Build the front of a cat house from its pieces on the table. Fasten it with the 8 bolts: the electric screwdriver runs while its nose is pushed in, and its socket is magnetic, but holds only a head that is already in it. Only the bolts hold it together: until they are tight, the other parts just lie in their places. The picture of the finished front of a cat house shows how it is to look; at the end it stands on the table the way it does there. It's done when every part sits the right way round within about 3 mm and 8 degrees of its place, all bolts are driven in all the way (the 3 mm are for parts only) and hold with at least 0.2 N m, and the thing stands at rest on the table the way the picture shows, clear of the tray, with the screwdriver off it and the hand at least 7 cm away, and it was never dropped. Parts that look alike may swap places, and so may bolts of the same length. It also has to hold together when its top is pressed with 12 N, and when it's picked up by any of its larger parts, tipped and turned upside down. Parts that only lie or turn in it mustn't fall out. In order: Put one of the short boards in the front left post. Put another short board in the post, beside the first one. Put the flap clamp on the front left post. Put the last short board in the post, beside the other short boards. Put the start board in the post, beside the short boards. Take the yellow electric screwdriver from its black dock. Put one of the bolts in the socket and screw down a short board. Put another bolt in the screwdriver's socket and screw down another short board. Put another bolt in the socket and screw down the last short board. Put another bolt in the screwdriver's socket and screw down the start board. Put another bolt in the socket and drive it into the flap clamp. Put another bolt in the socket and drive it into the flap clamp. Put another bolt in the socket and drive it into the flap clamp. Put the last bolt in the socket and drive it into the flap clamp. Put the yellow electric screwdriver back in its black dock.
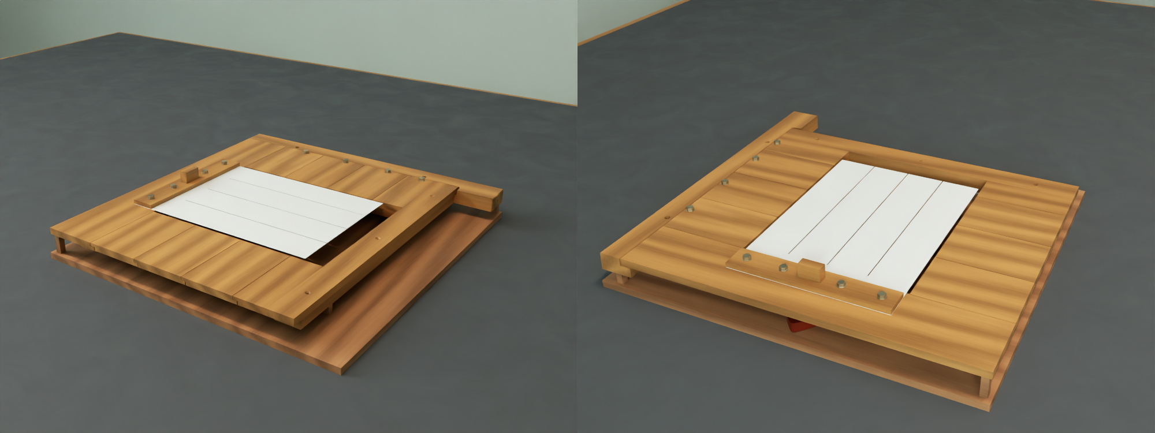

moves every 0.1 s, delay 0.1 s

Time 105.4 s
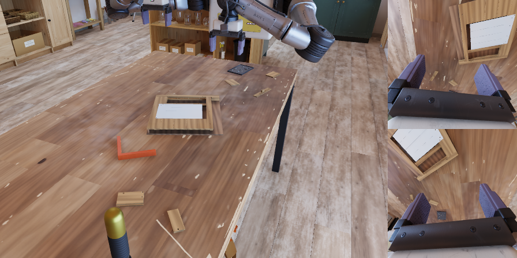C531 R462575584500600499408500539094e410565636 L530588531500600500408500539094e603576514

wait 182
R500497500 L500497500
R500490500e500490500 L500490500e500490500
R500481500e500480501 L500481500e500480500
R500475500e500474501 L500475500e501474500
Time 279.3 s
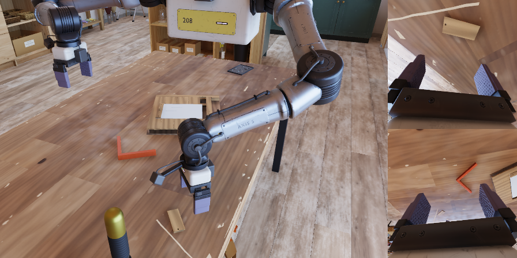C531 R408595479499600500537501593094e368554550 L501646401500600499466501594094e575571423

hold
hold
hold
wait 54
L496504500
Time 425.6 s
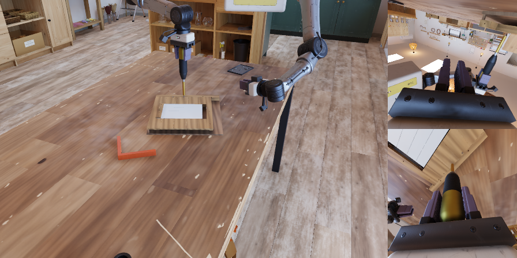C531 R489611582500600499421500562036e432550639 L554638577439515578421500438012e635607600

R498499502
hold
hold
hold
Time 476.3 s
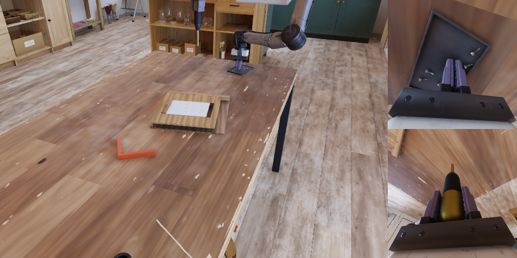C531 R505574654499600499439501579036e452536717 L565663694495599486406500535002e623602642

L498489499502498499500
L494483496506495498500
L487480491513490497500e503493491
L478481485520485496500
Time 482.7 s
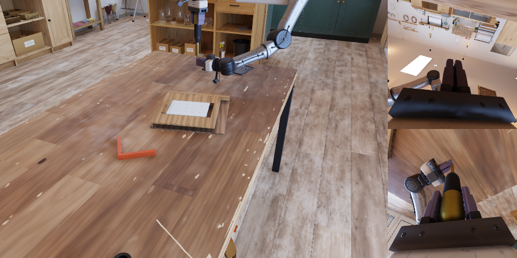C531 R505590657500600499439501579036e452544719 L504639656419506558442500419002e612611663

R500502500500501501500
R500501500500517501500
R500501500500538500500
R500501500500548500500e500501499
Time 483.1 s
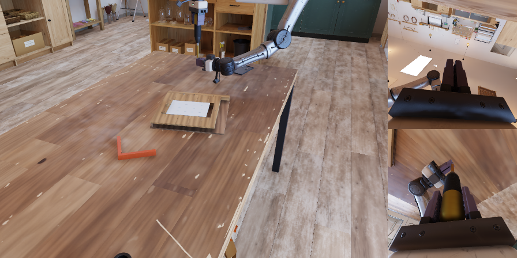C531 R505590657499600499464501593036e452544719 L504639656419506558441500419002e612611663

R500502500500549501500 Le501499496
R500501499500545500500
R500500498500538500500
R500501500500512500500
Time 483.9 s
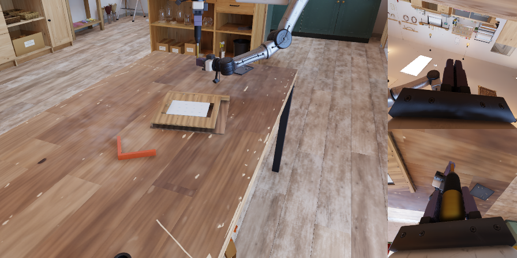C531 R505591657499600499483501599036e452544719 L504639656419506558442499419002e612611662

R500500500500450500500
R500500500500450500500e500496500
R500500500500450500500
R499500499500453500500
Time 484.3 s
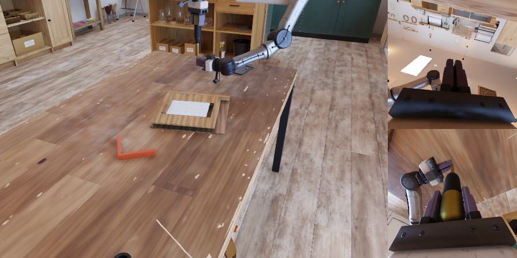C531 R505591657499600498420501559036e452543719 L504639656419505558442499419002e612611662

R500501499500458500500
R500500500500473500500
R500500500499489500500
hold
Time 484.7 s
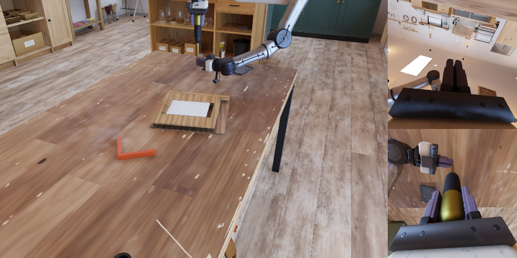C531 R504591657500600498402500521036e452543719 L504639656419506558442499419002e612611662

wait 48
L500500500500500500514
R500499500 L500500500500500500511
R501498500
hold
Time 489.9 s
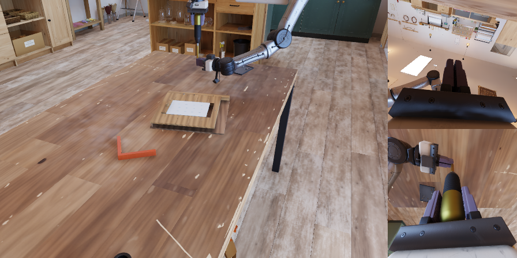C531 R505591657500600498402500522036e452543719 L504639656419506558441499419002e612611662

R500498499 L501500500
hold
R499497500
R499493500
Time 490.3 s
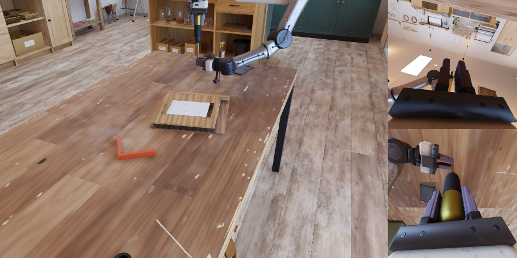C531 R505590657500600498402501521036e452543720 L504639656419506558441499419013e612611663

R500486500500501500500 L501500498
R500478500500503500500 L503500496
R501474499500509500500 L508500495499502499497
R501475498500519500500e500487496 L515500495498504497496
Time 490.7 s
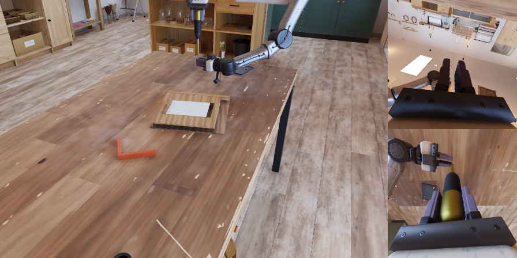C531 R505582657500600498404501528036e452540719 L506639655420506559441499420013e614611661

R502478497500526500500 L522502501494509494509e518502486
R502480498500531500500 L528506513489517490497
R501483498500529500500 L531507522485523487500
R499489499500521500500 L535509527481526485500
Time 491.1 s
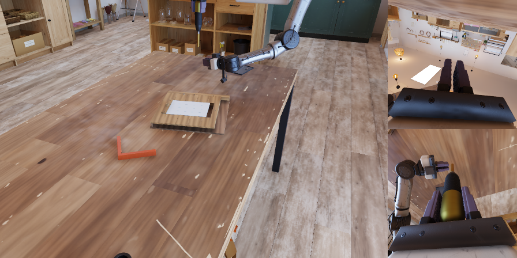C531 R505574656499600499424500565036e452535718 L517641660437527573424498435007e622610654

R499493500500513500500 L538508528478528486500
L538508528477529488507
L536508527476528490500
L535507525474529493500e499484480
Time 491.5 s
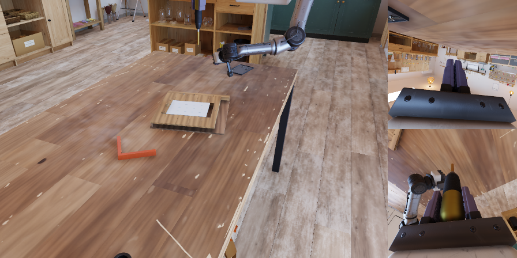C531 R505573656499600499432500574036e452535718 L533645673477562575404498472002e625605645

L534507524474529496500
L534507523474528499500
L533507523474528502500
L531507522474529504500
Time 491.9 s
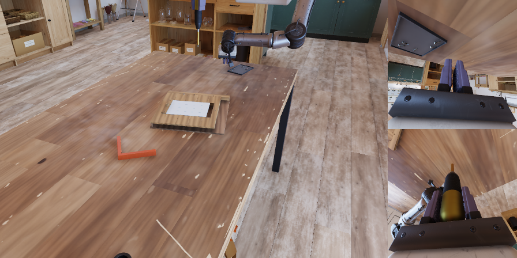C531 R505573656499600499432500574036e452535718 L548648683505588548401498515007e625599639

L530506522475529506500
L529504521476528509500e492489494
L528503521478527512500
L525504521480527514500
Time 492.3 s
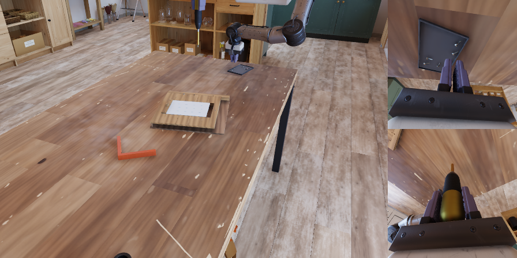C531 R505573656499600499432500573036e452535718 L561650693505599509417499555007e622595636

L521507519483523513500
L516511515488517510500
L510513509493511507500
L504512503
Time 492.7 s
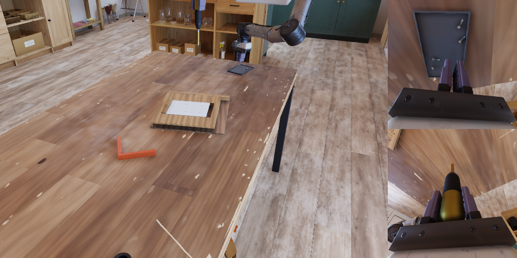C531 R505573656499600499432500573036e452535718 L568655700488599490435500576007e621596638

L500508500
L499504499500500500500
hold
hold
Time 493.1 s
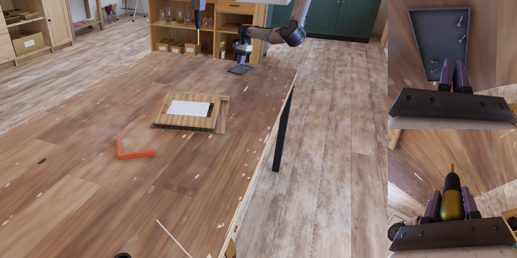C531 R505573656499600499432500573036e452535718 L569657700488599490436500577007e621597638

hold
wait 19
L500500500500501500500
L500504500500503500500e497497498
L499508499500505500500
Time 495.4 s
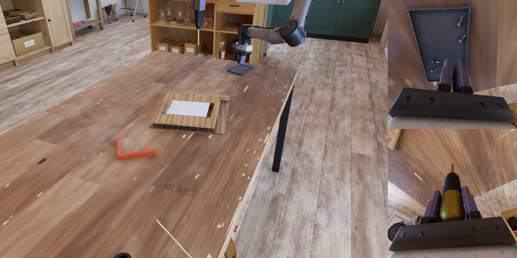C531 R505573656499600499432500573036e452535718 L569658700488599490437500578007e621597638

L499512499500507500500
L499513499500507500500
L500510499
L501507499
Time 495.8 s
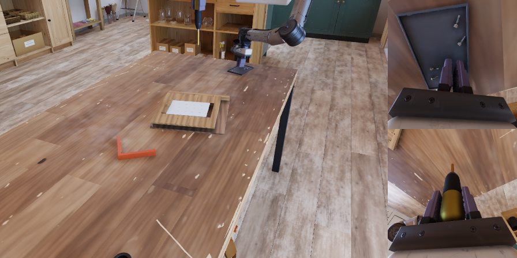C531 R505573656499600499432500573036e452535718 L569663700487599491444500583007e621597638

L501504499
L500502499
hold
L499501499500500500497
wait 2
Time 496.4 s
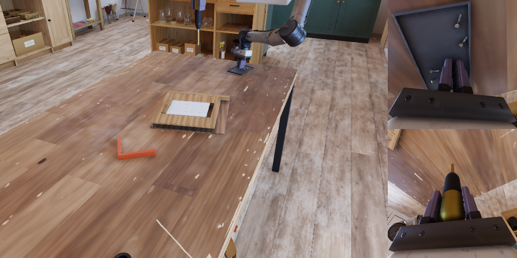C531 R505573656499600499432500573036e452535718 L569664700487599491444500583007e621597638

L499501499500500500509
L499501500500500500497
hold
hold
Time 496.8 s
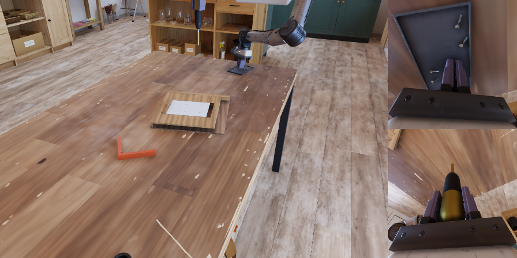C531 R505573656499600499432500573036e452535718 L569664700487599491444500583006e621597638

L500501499500500500497
hold
hold
hold
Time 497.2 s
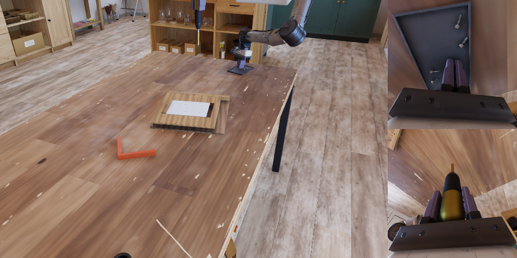C531 R505573656499600499432500573036e452535718 L569664700488599492444500583002e621597638

hold
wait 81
R500500499500501500500 L500500500
R499507496500503500500 L500495501
R498515493500505500500 L500487501
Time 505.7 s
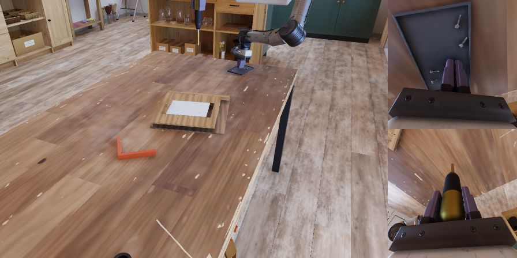C531 R505574655499600499434500575036e452536717 L569663700488599492444500583002e621597638

R497526488500509500500 L499476500e494490494
R496535484500512500500 L498469499
R495539482500513500500 L499469499
R495539482499513500500 L501475500
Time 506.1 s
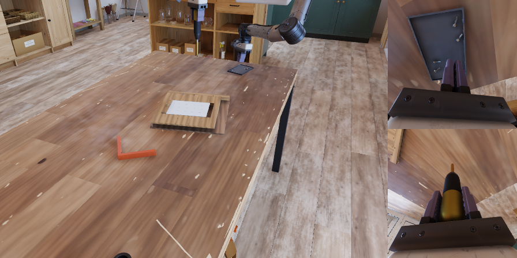C531 R504589649499600499447500585036e454542714 L568651700487599492444500583002e619593635

R496531487499511500500 L501486501
R498521492500507500500
R498510496
R499502498500501500500
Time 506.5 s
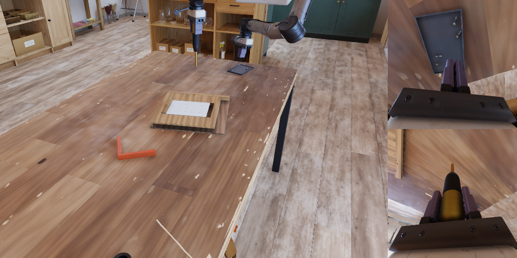C531 R503599645499600499457501590036e455547711 L569647700487599491444500583002e618592634

hold
hold
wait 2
B505500505
B518500516
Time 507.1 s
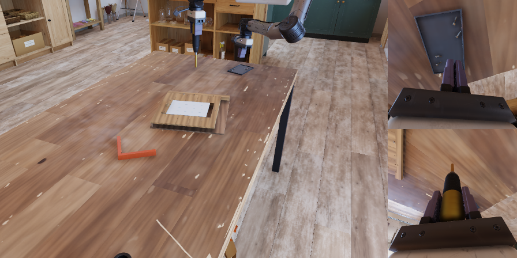C531 R503599645499600499457501590036e455547710 L569647700487599492444500583002e619592634

B533499530
B546497541
L498499494 B553495548
B555494551
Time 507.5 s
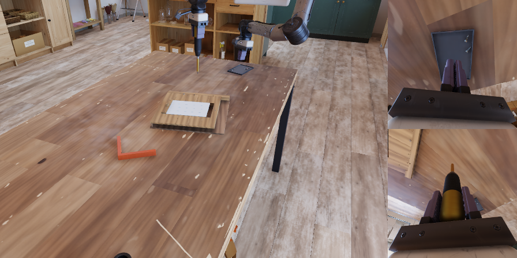C531 R506599621499600499448501585036e451547676 L566647682488599490436500577002e623592620

B552492548
B544491541
R499499502 B531493530
B516496516
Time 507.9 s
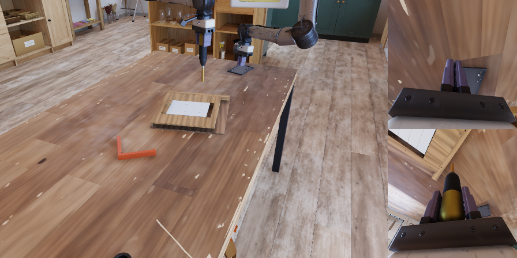C531 R511599588499600499437501578036e450547640 L563647658490599489426500568002e627592606

L502501505500500500500
hold
hold
hold
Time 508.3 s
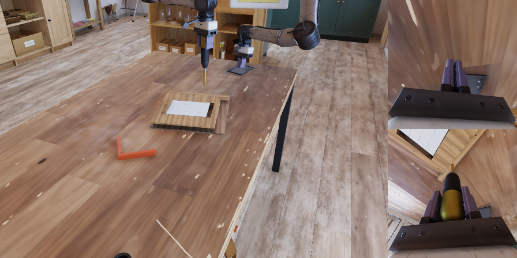C531 R512600587499600499436500576036e450547639 L563647657490599489425500566002e627592606

hold
hold
hold
hold
